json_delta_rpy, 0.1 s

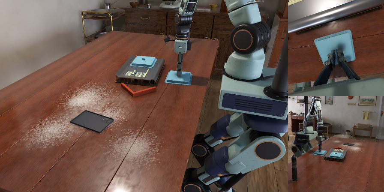R 323 -248 39, 0 0 -100, 10 -100 0, 7. Base. Camera 111 928 554, 29 -82 -49, -94 -33 0

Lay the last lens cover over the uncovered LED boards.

{"arm": {"position": {"x": 0.0, "y": 0.0, "z": 7.0}, "grip": 0.00}}
